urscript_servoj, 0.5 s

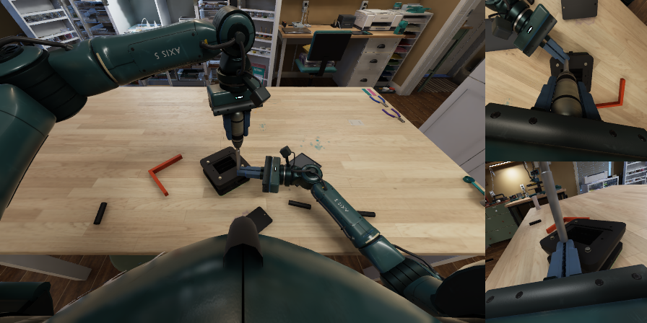R joints 17 23 -31 93 -74 51 -78, 452 5 840, 18 98 -10, 98 -18 0, 3. L joints 97 16 -84 88 -83 98 -87, 456 15 995, 0 -1 -100, -34 94 0, 33. Torso joints 345. Base. Head 0 48. Camera 108 0 1271, 67 0 -74, 0 -100 0
servoj([0.2931, 0.4045, -0.5461, 1.6269, -1.2881, 0.8847, -1.3637]) # right
rq_move(249) # right
servoj([1.6959, 0.2768, -1.4706, 1.5378, -1.4487, 1.7050, -1.5185]) # left
rq_move(179) # left
set_torso([0.345])
set_base([0.000, 0.000, 0.0000])
set_head([0.0017, 0.8391])

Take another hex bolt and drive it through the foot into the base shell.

servoj([0.2962, 0.4061, -0.5495, 1.6329, -1.2921, 0.8806, -1.3542]) # right
rq_move(224) # right
servoj([1.6965, 0.2765, -1.4715, 1.5353, -1.4497, 1.7045, -1.5214]) # left
rq_move(255) # left
set_base([0.000, 0.000, 0.0001])
set_head([0.0027, 0.8389])
